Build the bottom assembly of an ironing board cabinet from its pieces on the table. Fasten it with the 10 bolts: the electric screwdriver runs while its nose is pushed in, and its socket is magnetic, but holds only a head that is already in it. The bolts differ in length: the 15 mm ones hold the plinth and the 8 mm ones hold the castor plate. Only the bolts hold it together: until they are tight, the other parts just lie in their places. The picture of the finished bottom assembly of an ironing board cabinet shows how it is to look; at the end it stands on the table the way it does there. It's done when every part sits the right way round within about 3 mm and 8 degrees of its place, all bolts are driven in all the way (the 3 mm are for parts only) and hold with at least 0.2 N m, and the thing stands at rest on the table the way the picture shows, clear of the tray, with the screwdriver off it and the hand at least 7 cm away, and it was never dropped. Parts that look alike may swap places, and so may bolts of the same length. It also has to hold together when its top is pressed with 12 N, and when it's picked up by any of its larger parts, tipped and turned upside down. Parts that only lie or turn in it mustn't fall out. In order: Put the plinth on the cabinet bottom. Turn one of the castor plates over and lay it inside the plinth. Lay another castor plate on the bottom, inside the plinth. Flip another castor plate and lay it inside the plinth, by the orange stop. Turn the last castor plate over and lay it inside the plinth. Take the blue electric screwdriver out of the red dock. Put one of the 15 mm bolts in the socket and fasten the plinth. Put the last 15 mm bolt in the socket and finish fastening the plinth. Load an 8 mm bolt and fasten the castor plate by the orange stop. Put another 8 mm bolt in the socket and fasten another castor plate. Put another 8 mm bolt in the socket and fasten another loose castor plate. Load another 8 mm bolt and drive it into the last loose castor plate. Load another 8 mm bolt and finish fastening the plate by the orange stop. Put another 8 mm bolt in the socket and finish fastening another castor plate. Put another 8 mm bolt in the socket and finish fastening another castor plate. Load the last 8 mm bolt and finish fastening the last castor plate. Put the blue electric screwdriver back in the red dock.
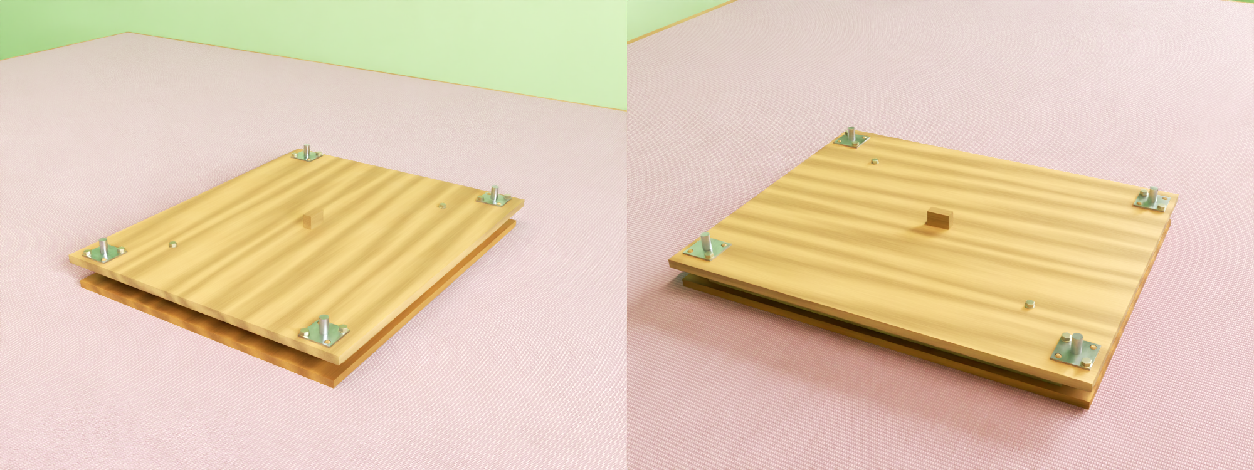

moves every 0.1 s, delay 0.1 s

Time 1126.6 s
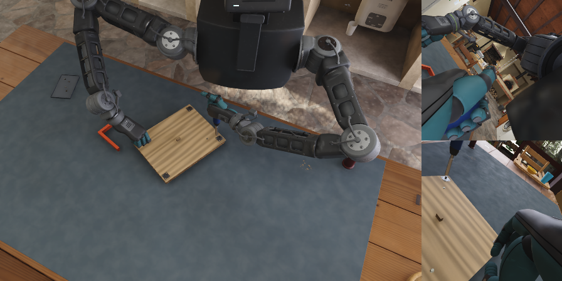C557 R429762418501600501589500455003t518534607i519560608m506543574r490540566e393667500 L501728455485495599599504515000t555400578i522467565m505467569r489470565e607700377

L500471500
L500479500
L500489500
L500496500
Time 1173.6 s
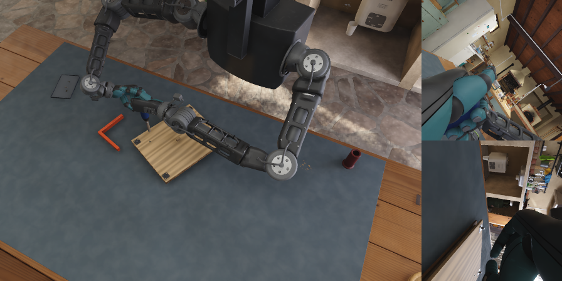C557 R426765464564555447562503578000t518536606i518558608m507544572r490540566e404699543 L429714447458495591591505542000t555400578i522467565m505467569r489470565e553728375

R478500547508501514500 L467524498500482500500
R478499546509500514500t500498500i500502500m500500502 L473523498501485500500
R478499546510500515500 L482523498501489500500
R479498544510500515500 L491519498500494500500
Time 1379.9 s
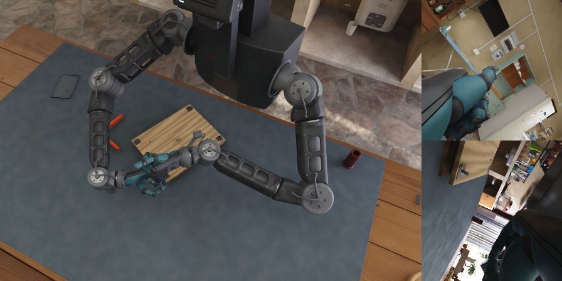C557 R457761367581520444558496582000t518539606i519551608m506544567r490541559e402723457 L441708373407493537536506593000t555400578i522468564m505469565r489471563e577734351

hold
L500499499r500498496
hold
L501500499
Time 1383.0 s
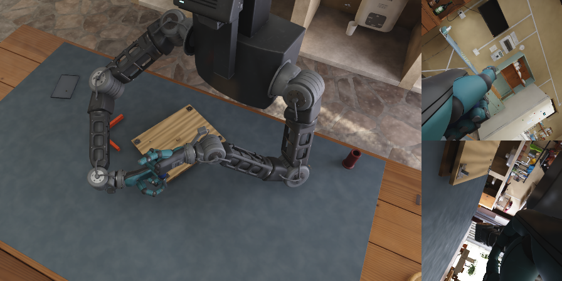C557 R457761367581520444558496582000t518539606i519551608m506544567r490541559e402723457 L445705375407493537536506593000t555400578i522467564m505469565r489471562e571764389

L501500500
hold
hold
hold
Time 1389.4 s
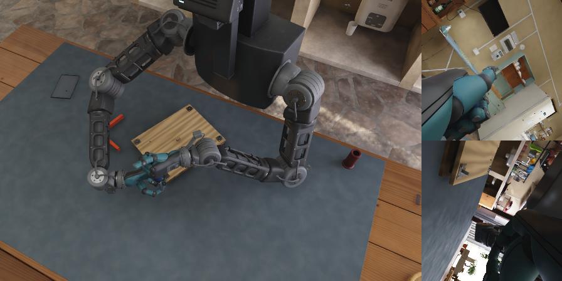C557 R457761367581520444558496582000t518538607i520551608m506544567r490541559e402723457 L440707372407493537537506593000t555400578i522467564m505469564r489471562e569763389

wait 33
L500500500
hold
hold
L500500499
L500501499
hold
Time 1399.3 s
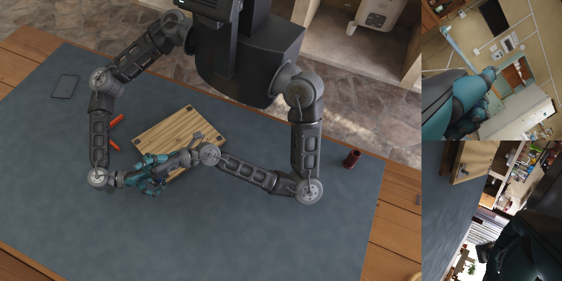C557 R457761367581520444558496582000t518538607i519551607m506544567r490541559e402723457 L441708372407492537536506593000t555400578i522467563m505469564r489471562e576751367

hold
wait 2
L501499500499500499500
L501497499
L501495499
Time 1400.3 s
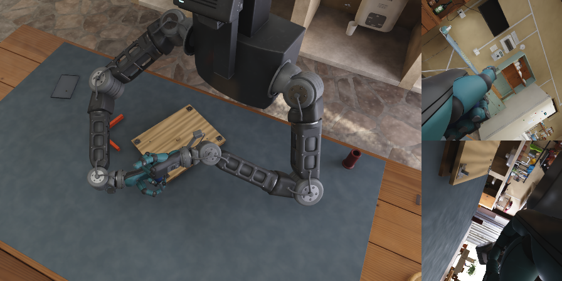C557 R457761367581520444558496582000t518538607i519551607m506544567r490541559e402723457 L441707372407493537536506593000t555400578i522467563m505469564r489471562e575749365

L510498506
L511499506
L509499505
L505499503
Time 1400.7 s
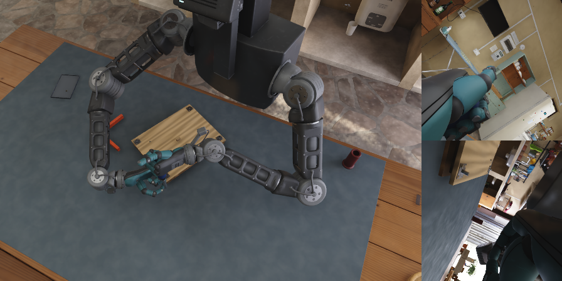C557 R457761367581520444558496582000t518538607i519551607m506544567r490541559e402723457 L444706374407493537536506593000t555400578i522467563m505469564r489471562e578749365

hold
hold
L500499500
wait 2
Rt500503498
hold
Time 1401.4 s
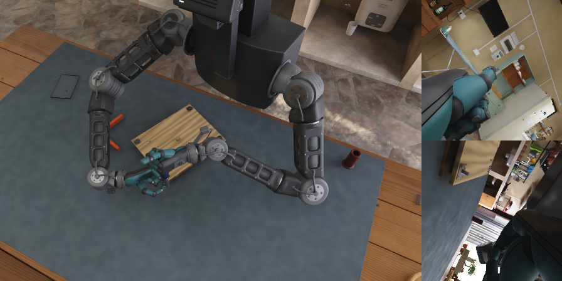C557 R457761367581520444558496582000t518538607i519551607m506544567r490541559e402723457 L446705375407493537536506593000t555400578i522467563m505469564r489471562e580749366

Ri500498499
hold
hold
hold
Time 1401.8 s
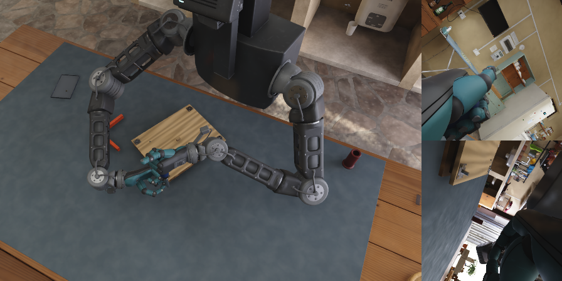C557 R457761367581520444558496582000t518538606i519551608m506544567r490541559e402723457 L446705375407493537536506593000t555400578i522467563m505469564r489471562e580749366

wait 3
L500500500
L498502500
L495505501
L495505501
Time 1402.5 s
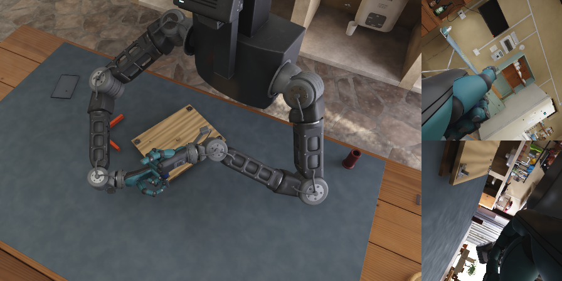C557 R457761367581520444558496582000t518538606i519551608m506544567r490541559e402723457 L445706375407493537536506593000t555400578i522467563m505469564r489471562e579749366

hold
hold
hold
hold
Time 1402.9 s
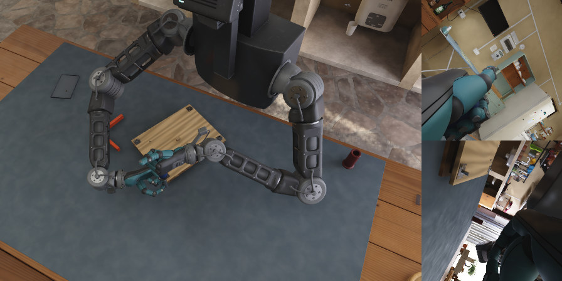C557 R457761367581520444558496582000t518538606i519551608m506544567r490541559e402723457 L444707375407493537537506593000t555400578i522467563m505469564r489471562e579750367

L499500500
hold
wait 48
R499500500
R494502505499500502500
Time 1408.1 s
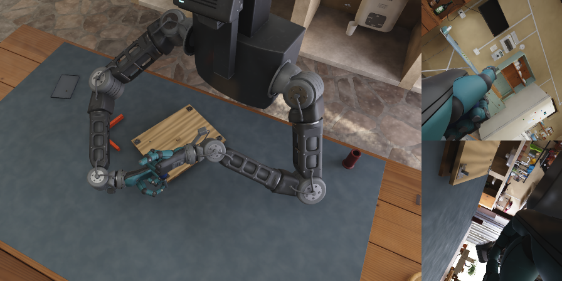C557 R457761367581520444558496582000t518538606i519551608m506544567r490541559e402723457 L444707375407493537536506593000t555400578i522467563m505469564r489471562e578750367

R487504512498499504500
R478507522497497507500
R470509529496496509500
R465510532495495510500e484486525
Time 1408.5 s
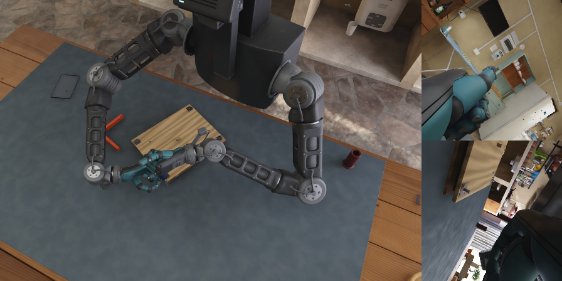C557 R450764374580524445556502583000t518538606i519551608m506544567r490541559e399722461 L444707375407493537537506593000t555400578i522467563m505469564r489471562e578750367

R463510534494495510500
R462510534494495511500
R463511536495495511500
R463511536495495511500
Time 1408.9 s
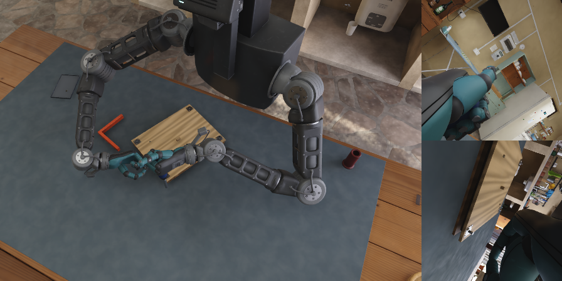C557 R435768388580532448549517586000t518538606i519551608m506544567r490541559e393716472 L444707375407493537537506593000t555400578i522467563m505469564r489471562e578751367

R463511536496495511500
R463510535496495511500
R463510534496495511500
R463509534496495512500e495485525
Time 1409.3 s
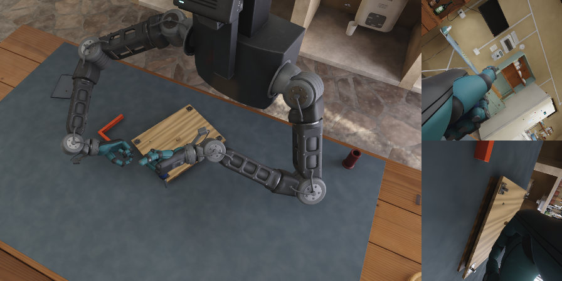C557 R420773403577541451539530587000t518538606i519551608m506544567r490541559e390712484 L444707375407493537537506593000t555400578i522467563m505469564r489471562e578751367

R463509535497495512500
R464508535497495512500
R465508535497495512500
R465507536498494513500
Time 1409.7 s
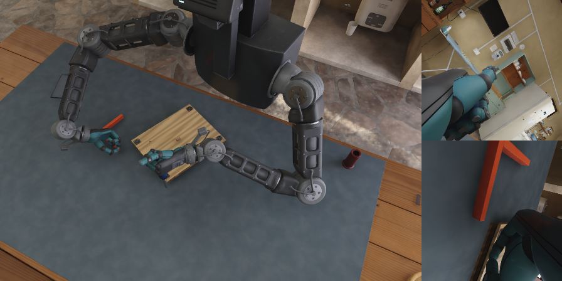C557 R404777418573551454527540588000t518538606i519551608m506544567r490541559e388706495 L444707375407493537537506593000t555400578i522467563m505469564r489471562e578750367

R465507538498494513500
R465506538499494512500t499503498
R465505538499494512500
R465505537500494513500
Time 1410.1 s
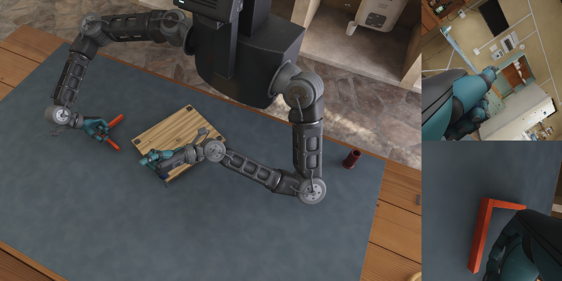C557 R390780434567562459512546588000t517538606i519551608m506544567r490541559e389702506 L444707375407493537537506593000t555400578i522467563m505469564r489471562e578750367

R465506538500494513500
R465506538500493513500
R466505538501493513500
R466504538502493513500
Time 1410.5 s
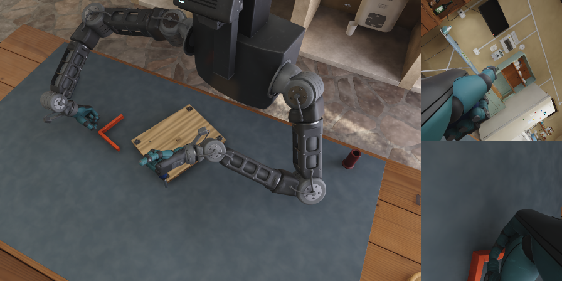C557 R375783450558573464495547588000t517539606i519552608m506544567r490541559e391698515 L444707375407493537537506593000t555400578i522467563m505469564r489471562e578751367

R466503538502493513500
R466503539502492513500
R467504539502492513500
R467504539503492513500t501502499
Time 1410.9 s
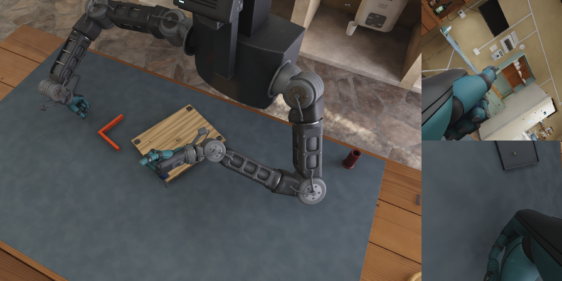C557 R360785467547584472477542588000t517539606i519552608m506544567r490541559e393695523 L444707375407493537537506593000t555400578i522467563m505469564r489471562e578751367

R468503539503492513500
R468503540504492513500
R469503541504491513500
R468501541505491514500
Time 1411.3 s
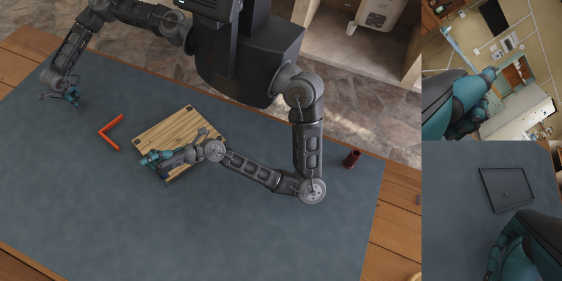C557 R346787484534592481460532586000t517539606i519551608m506544567r490541559e396692529 L444707375407493537537506593000t555400578i522467563m505469564r489471562e578751367

R468500541505491514500
R469499541505491513500
R470499540506491513500
R470500539506490513500
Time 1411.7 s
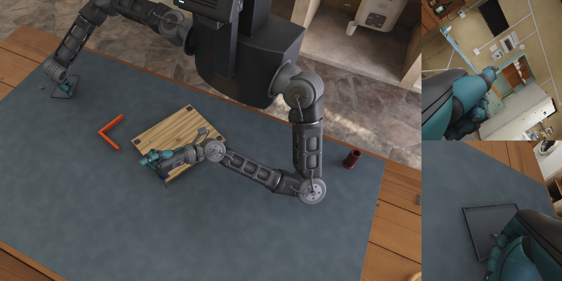C557 R333787501518598491444518581000t517539606i519551608m506544567r490541559e399689534 L444707375407493537537506593000t555400578i522467563m505469564r489471562e578751367

R471501537506490513500
R476502532505491511500
R482504524504493509500
R489507514502496505500
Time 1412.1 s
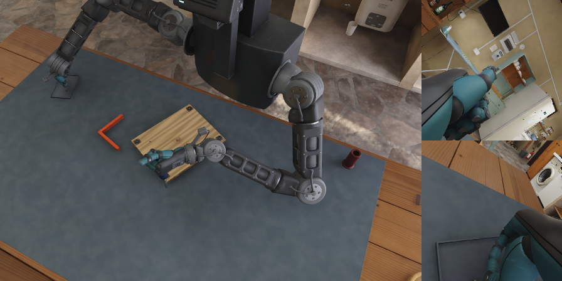C557 R321788516502600500432501574000t517539606i519551608m506544567r490541559e401687537 L444707375407493537537506593000t555400578i522467563m505469564r489471562e578751367

R495509507501498503500
R498510503
R500509501
R501506500
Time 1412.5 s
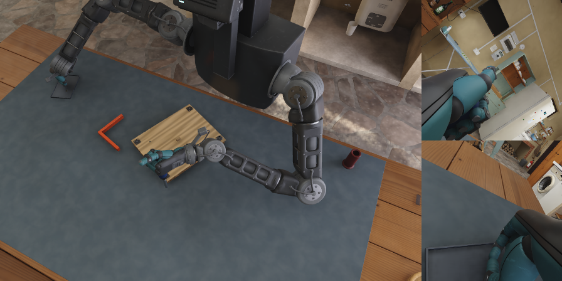C557 R319792519498600502430497572000t517539606i519551608m506544567r490541559e401688536 L444707375407493537536506593000t555400578i522467563m505469564r489471562e578751367

hold
Ri501497498
hold
hold
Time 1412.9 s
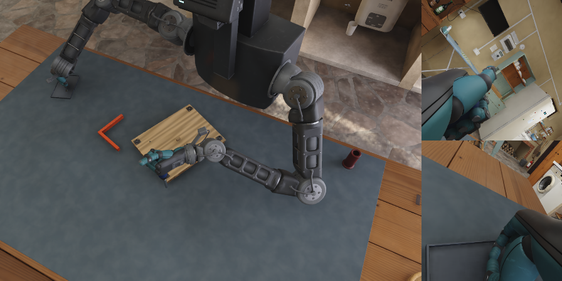C557 R319793519498600502430497572000t517539606i519551608m506544567r490541559e400688536 L444707375407493537536506593000t555400578i522467563m505469564r489471562e578751367

hold
hold
R499501500
hold
hold
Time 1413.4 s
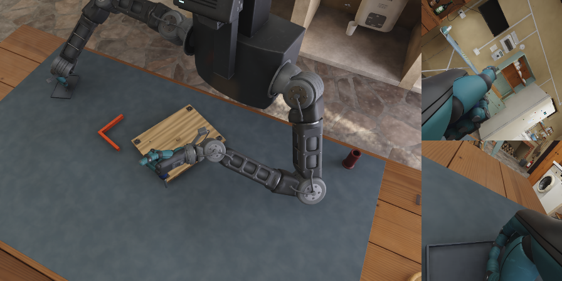C557 R319793519498600502430497572000t517539606i520551608m506544567r490541559e400688536 L444707375407493537536506593000t555400578i522467563m505469564r489471562e578751367

hold
R500501499
hold
hold
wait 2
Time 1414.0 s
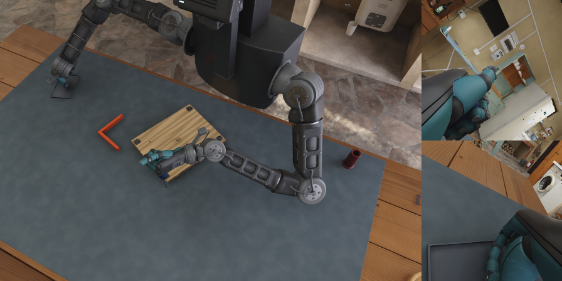C557 R319793519498600502430497572000t517539606i520551608m506544567r490541559e400689536 L444707375407493537536506593000t555400578i522467563m505469564r489471562e578751367

R500500500
Ri500498499
Rt500501500i500499500
Rt500499500i500501500
Rt500497500i500503500
hold
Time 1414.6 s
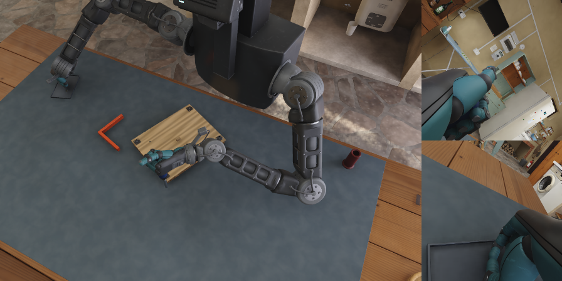C557 R319793519498600502430497572000t517538606i520551608m506544567r490541559e400689536 L444707375407493537536506593000t555400578i522467563m505469564r489471562e578751367

Rt500499500i499505500m500500503r500499502
Rt500499500i499505500m500500505r500499504
Rt500498500i499505500m500500505r500499505
Rm500500502r500500504
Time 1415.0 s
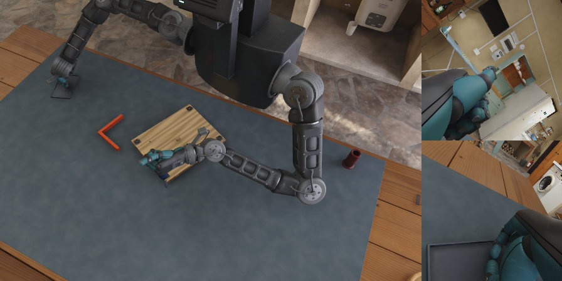C557 R319793519498600502430497572000t517536606i519557608m506544570r490540561e400689536 L444707375407493537536506593000t555400578i522467563m505469564r489471562e578751367

Rm500500502
Rm500500502
R500498500r500500501
R500495500
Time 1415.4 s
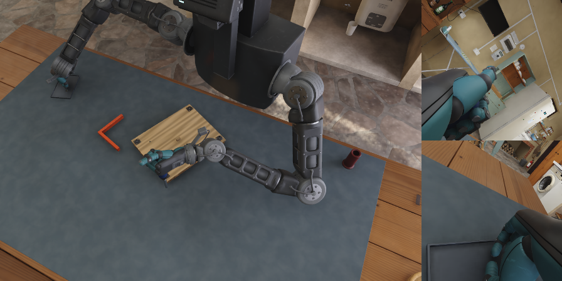C557 R319793519498600502430497572002t517534606i518560608m506544574r490540565e400689536 L444707375407493537536506593000t555400578i522467563m505469564r489471562e578751367

R502492502
R503491504
R504491505
R505492504e503490504
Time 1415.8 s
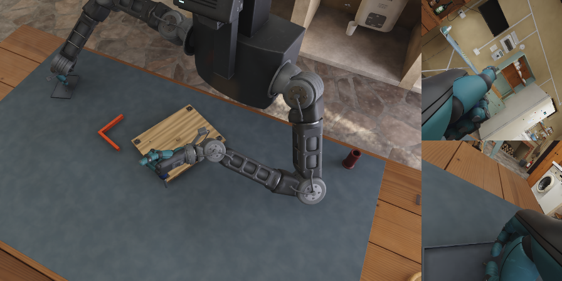C557 R320790520498600502430497572002t517534606i518560608m506544574r490540566e401687537 L444707375407493537537506593000t555400578i522467563m505469564r489471562e578751367

R503494503 Le500499499
Re500496500
Le499502497
R500499500
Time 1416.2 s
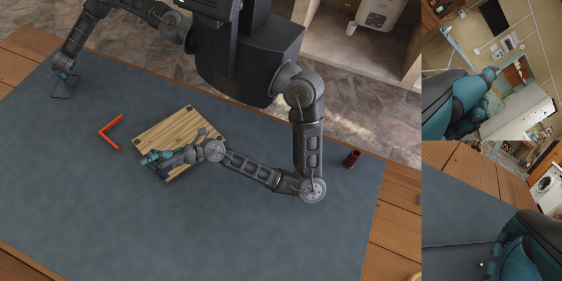C557 R321788521498600502430497572002t517534606i518560608m506544574r490540566e402685539 L444707375407493537536506593000t555400578i522467563m505469564r489471562e579750367

hold
hold
hold
hold
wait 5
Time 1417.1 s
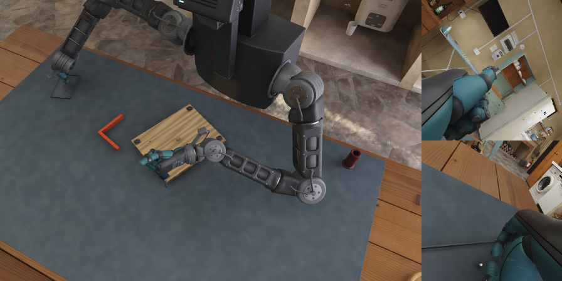C557 R321788521498600502430497572002t517534606i518560608m506544574r490540566e403685539 L444707375407493537536506593000t555400578i522467563m505469564r489471562e578751367

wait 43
L498500502499502500500
R501500500500501500500 L492501508499507501500
R502501500 L485503516499513502500
R501501500501501501500 L480503527500519503500
R500500500 L481502537500522503500e484486482
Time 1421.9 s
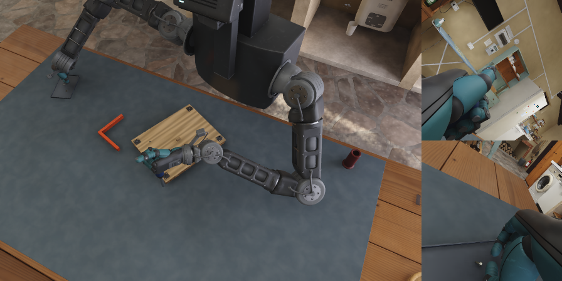C557 R322788521498600502431497572002t517534606i518560608m506544574r490540566e403685539 L441708379411492545545507589000t555400578i522467563m505469564r489471562e577750365

R500500499500500500500 L490499543499521502500
L499497545499518500500e490481479
Re499497498 L506495542499514498500
L508495536499510497500
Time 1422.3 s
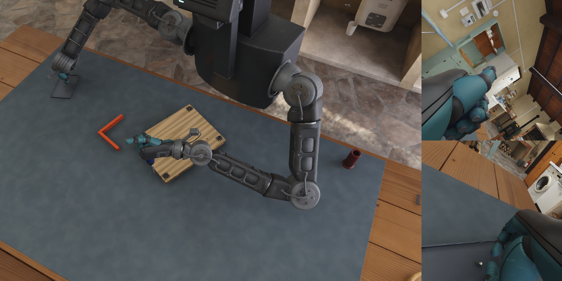C557 R321788521498600502431497572002t517534606i518560608m506544574r490540566e403685539 L437708397428489569568510573000t555400578i522467563m505469564r489471562e571744359

L507496525499507497500
L505498515499504497500
hold
hold
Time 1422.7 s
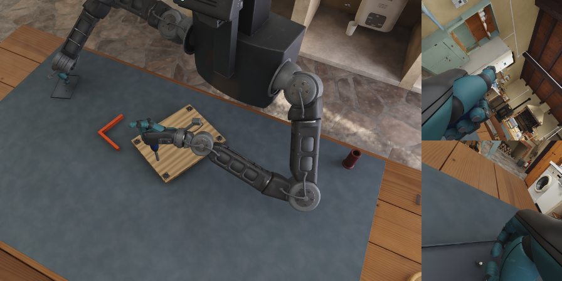C557 R321788521498600502431497572002t517534606i518560608m506544574r490540566e402684538 L440707408435491576576507565000t555400578i522467563m505469564r489471562e570740356

L499500500
hold
hold
hold
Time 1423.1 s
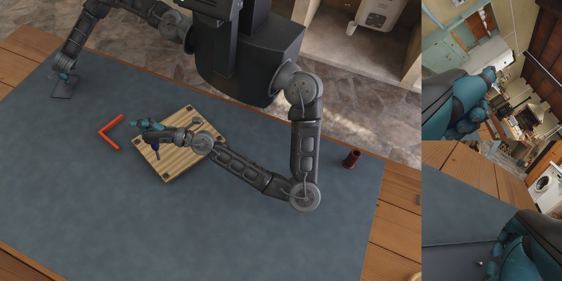C557 R322788521498600502431497572002t517534606i518560608m506544574r490540566e402684538 L441707408436492576576507565000t555400578i522467563m505469564r489471562e570739355

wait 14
R498502499
R495506496
R495509495 L500499500
R496509496
R498508498
